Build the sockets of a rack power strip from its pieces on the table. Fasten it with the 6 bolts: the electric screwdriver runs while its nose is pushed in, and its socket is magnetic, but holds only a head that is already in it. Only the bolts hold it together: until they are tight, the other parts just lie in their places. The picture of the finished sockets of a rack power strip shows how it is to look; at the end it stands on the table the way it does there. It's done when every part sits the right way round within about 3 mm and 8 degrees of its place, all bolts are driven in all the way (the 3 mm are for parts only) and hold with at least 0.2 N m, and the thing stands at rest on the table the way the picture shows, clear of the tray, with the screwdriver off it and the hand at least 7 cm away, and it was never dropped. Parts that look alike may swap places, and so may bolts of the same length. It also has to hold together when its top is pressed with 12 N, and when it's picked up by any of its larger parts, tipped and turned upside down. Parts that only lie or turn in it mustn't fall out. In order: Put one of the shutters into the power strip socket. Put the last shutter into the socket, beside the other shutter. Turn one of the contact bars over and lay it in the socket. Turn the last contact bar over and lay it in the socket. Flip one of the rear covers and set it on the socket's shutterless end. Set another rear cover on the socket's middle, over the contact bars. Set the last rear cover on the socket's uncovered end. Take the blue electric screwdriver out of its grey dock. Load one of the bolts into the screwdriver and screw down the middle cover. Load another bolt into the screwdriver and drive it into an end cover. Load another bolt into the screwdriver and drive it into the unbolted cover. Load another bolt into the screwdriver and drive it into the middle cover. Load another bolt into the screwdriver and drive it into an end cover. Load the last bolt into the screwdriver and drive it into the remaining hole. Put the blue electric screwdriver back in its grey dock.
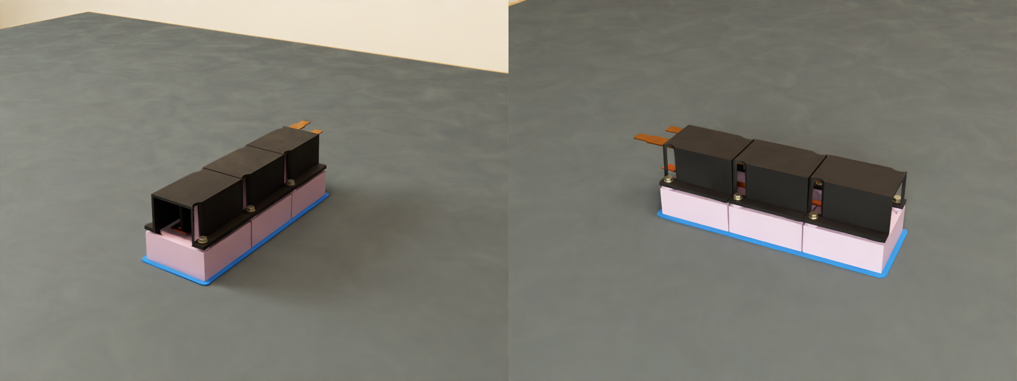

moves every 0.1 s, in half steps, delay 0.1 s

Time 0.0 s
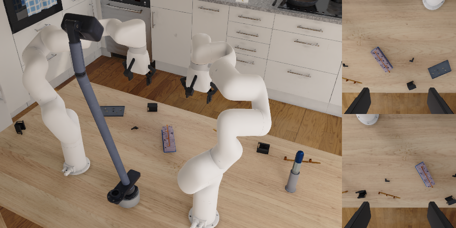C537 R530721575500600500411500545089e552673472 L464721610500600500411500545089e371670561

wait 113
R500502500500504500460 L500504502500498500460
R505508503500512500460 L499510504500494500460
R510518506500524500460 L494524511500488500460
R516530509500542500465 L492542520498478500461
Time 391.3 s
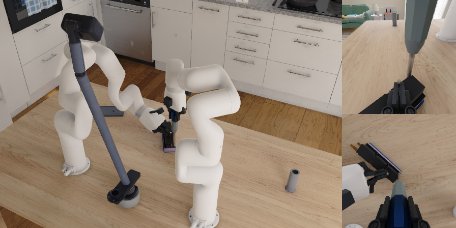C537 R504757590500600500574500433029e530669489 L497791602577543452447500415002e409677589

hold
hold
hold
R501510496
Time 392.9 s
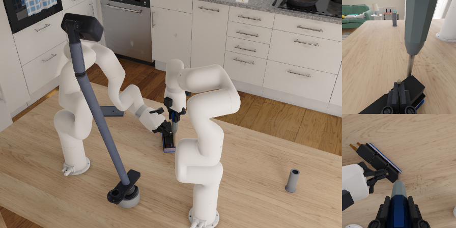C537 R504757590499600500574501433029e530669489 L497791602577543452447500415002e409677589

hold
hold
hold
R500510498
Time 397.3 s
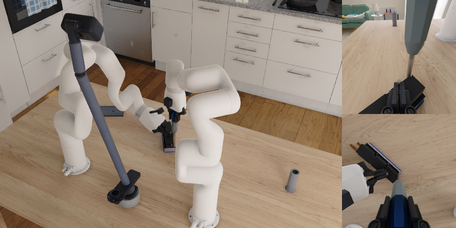C537 R504757590499600501574501433029e530669489 L497791602577543452447500415002e409677589

R501450504
R501434504
R501422504 L496504499
R495416507 L498496498
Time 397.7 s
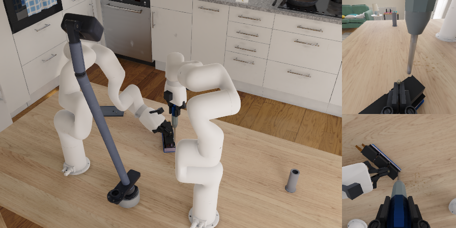C537 R504745590500600500574500433029e530669487 L497791602577543452447500415002e409677589

R485424516500502500500 L491490504
R473450524500506500500 L481488514
R460474533500508500500 L468492523
R449488540500508500500 L460498523
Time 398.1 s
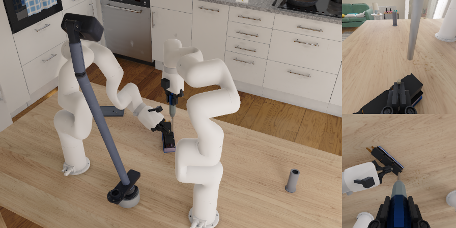C537 R499734595500600500572500430029e530669492 L493789604577544453448500415002e407675588

R448496542500508500500 L459498526
R450498542500510500500 L455498530
R450496544502510500500 L457498528
R448500544500510500500 L457500528
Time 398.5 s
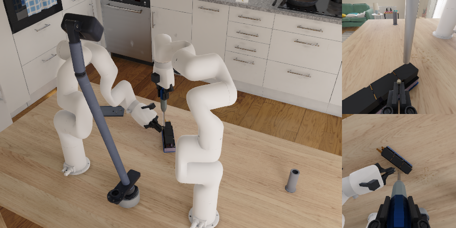C537 R489734604500600500567500426029e529670505 L484789609577544453448500415002e404675588

R448502542500508500500 L460500525
R455502537500508502500 L466500522
R465500528502506502500 L477500515
R480498519502504500500 L484500512
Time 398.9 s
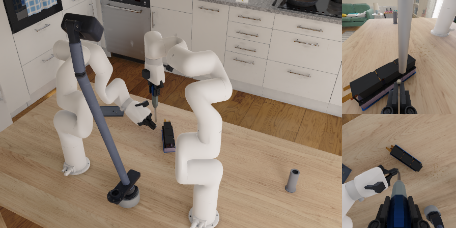C537 R479734611500600500562500422029e528674516 L477789614577543453447500415002e402675589

R490498510500502500500 L489500506
hold
hold
hold
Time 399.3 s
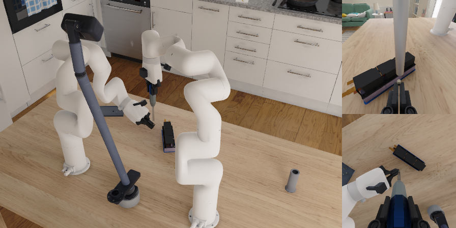C537 R478734612500600500562500421029e527675518 L475789615577543452447500415002e401675590

hold
hold
R500498500
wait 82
L500496500
L500478500
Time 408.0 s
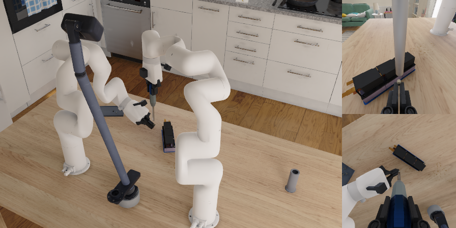C537 R478734612500600500562500421029e527675518 L475789615576543452447500415002e401675590

L498464500
L498472502
L498490500
hold
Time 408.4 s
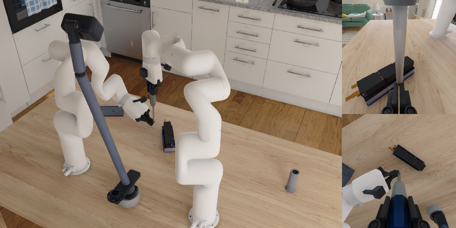C537 R478734612500600500562500421029e527675518 L475784615576543452447500415002e399673585

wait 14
L500498498
hold
hold
hold
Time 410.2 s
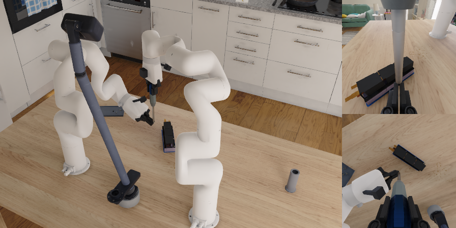C537 R478734612500600500562500421029e527675518 L475783615576543452447500415002e399673585

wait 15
R502498500 L500496498
L500494498
hold
R502500500500496500500
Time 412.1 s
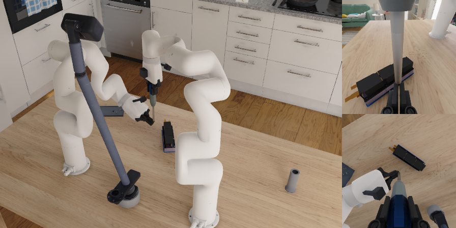C537 R478734612500600500562500421029e527675518 L475783614576544453447500415002e398672584

R502502500500482500500
R502502500500468500500
R500502498500462498500
R500502498500460498500
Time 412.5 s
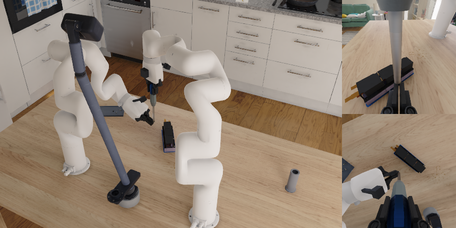C537 R478734612499600500573500432029e528674517 L475783614576544452447500415002e398672584

R500500500500462500500
R500500502498462500500
R500500500500462500500
R500500498500470500500
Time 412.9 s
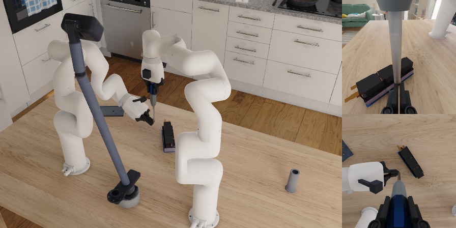C537 R478734613500600500589500455029e528675518 L475783614576544452447500415002e398672584

R502500498500492500500 L500496502
R500500500498510500500 L500496502
R500500500500512500500
hold
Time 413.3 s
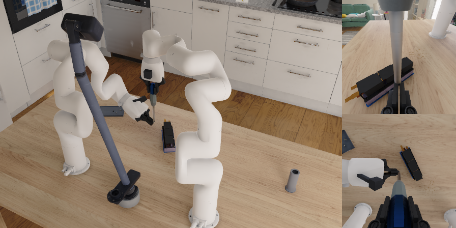C537 R479734612500600500591500459029e528675518 L475782614576544452447500415002e398672584

hold
hold
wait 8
L502500502
hold
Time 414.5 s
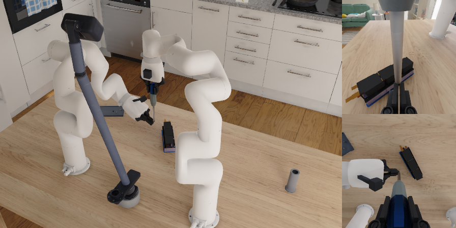C537 R479734612500600500591500458029e528675518 L475783615576544453447500415002e398672584

hold
R500500500500492500500 L500498502
R500500500500478500500
R500500500498468500500
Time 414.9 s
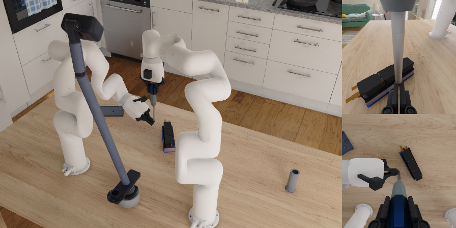C537 R479734612500600500593500464029e528675518 L476783615576544452447500415002e399672585

R500502500498462500500
R500500500500462500500
R500500500500462500500
R500502500500462500500
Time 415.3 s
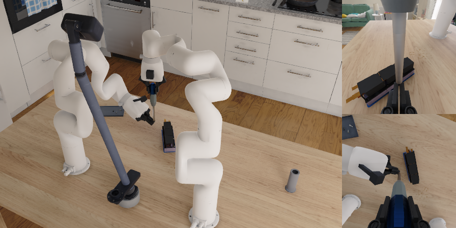C537 R479734612500600500600500491029e528675518 L476783615576544452447500415002e399672585

R500502502500462500500
R500500500500474500500
R500500500500498500500
R500500500500512500500 L500496500
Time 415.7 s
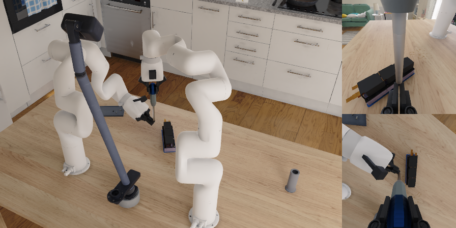C537 R479734612500600500600500508029e529675518 L476783615576544452447500415002e399672585

hold
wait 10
L498500500
L498502500
hold
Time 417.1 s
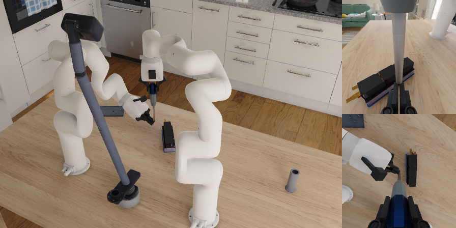C537 R479734613500600500600500504029e529675518 L475783615576544452447500415002e399672585

hold
R500498500500488500500
R500498502500474500500
R500498500500464500500
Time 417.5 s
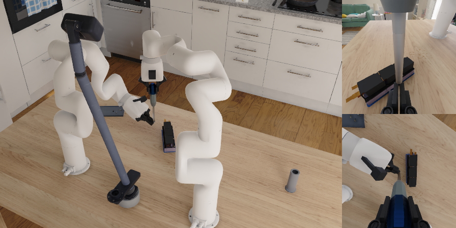C537 R479734613500600500599500510029e529675519 L475783615576544452447500415002e399672585

R500498500500462500500
R500498500500462500500
R500500500500462500500
R500500500500462500500
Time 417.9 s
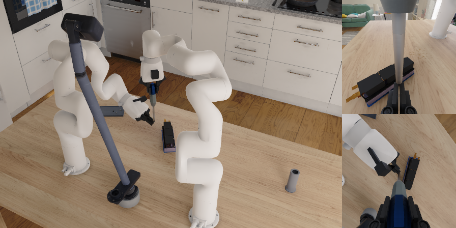C537 R479734613500600500593500537029e529675519 L475783615576543452447500415002e399672585

R500498500500464498500
R500496500500484498500
R502496500500506500500
R502496500500512500500 L498498500
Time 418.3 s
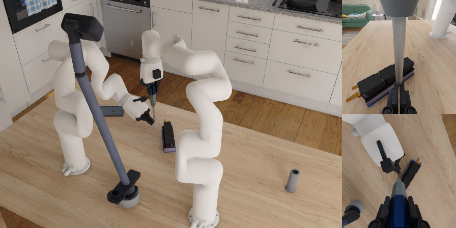C537 R479734613500600500585500553029e529675519 L475783615577543452447500415002e399672585

hold
R500498500500502498500 L500500500
hold
hold
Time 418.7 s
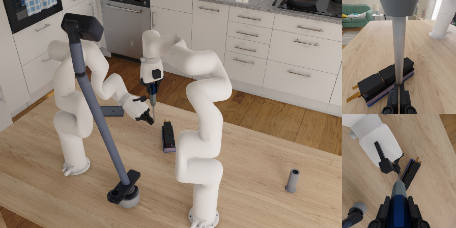C537 R479734613500600500587500549029e529675519 L475783615577543452447500415002e399672585

hold
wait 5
L500500500500500500514
L500500500500500500503
L498500500
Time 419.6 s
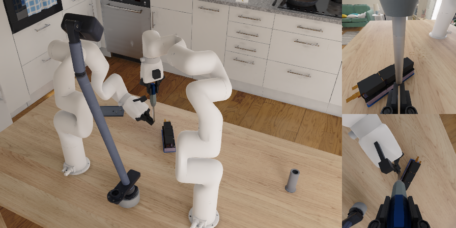C537 R479734613501600500587500549029e529675519 L475783615577543452447500415011e399672585

L493498504
L488494509
R500494500 L477486515
R500490498 L469480517
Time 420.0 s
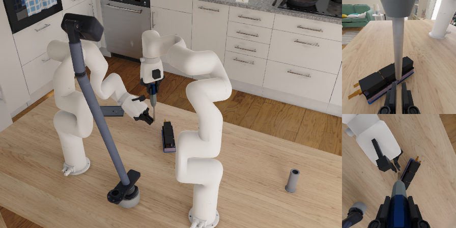C537 R479734613501600499587500549029e529675519 L473781616576543452447500415008e397672584

R500488498 L469482517
R500488500 L480488511
L489496506
L495498505
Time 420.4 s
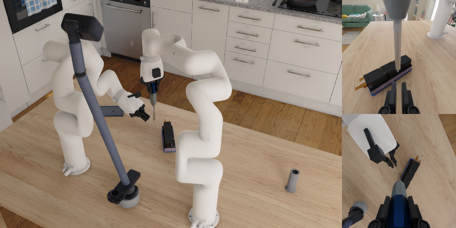C537 R479732613501600500587500549029e529675519 L468779619577543453448500415008e395671583

hold
hold
hold
hold
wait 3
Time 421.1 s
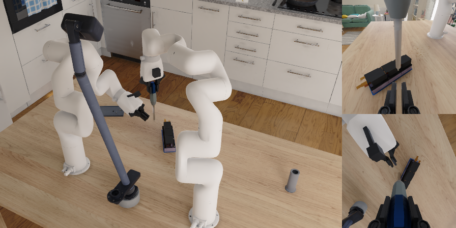C537 R479732612501600500587500549029e529675519 L468779619577543452447500415008e395671583

hold
hold
hold
hold
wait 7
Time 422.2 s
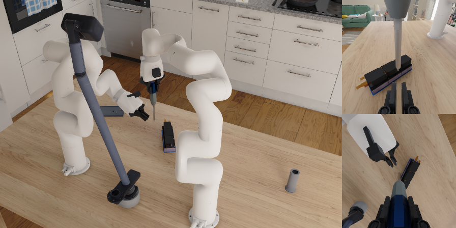C537 R479732612501600500587500549029e529675519 L468779619577543452447500415008e395671583

hold
hold
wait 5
R502500502500504502500 L497500505502500502500
R507502503500512502500 L491498516509502502500
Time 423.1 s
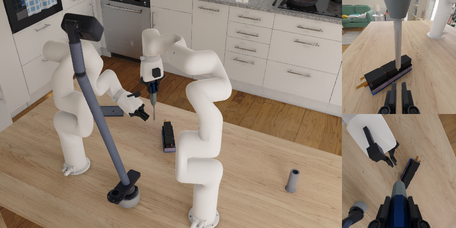C537 R479732612501600500587500549029e529675519 L468779619576543452447500415008e395671583

R518506506500526500500 L485496536520504506500
R529512510500540500500 L479494556529508510500
R542518513500556500500 L471490574538512514500
R550522514500570500500 L462488590545514517500
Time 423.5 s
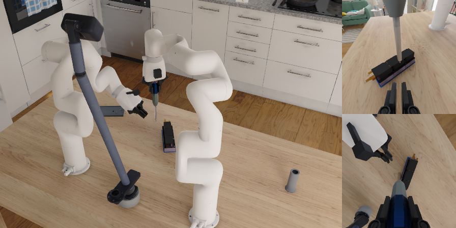C537 R483735614500600500596500528029e530675518 L464778628572554457443510418008e394671581

R552522513500578500500 L460486599547516520500
R554524513500580500500 L461488603548520522500
R552524513500578500500 L458492599548522524500
R550522514500574500500 L454504590544524525500
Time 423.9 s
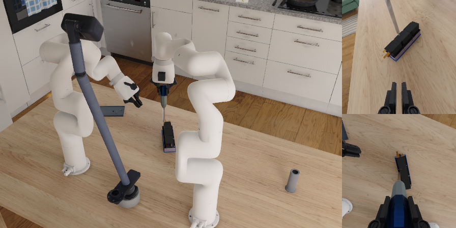C537 R494740617500600499596500472029e531674517 L456775649558576471431527433008e394671581

R537524510500562500500 L447518575542526525500
R530532508500548500500 L435532566541526530500
R517540504500528500500 L428546553540528532500
R506542501502512500500 L427554539537528531500
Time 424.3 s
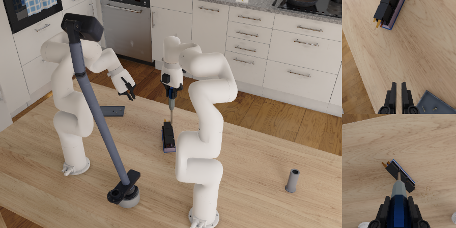C537 R502747619499600499577500436029e532674517 L443779664538592488415529456008e394671583

R502536500 L421560534536530533500
R500524498500500500500 L417562533534530535500
R502510500 L427556530530528534500
L436548526523524532500
